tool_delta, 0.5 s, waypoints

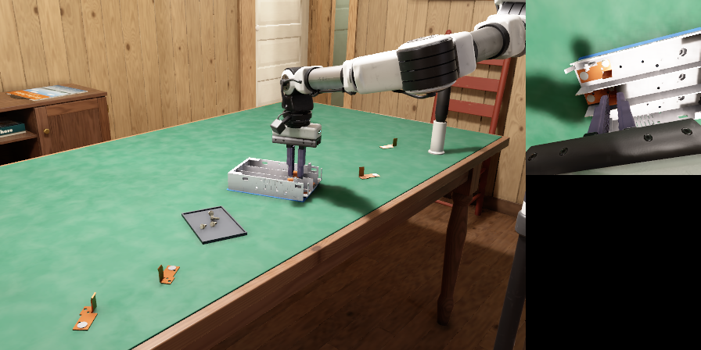R 82 414 1140, 0 100 0, -92 0 38, 13. Base. Camera 1224, 0 35 94, 100 0 0

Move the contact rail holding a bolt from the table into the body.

R500500505500500500495
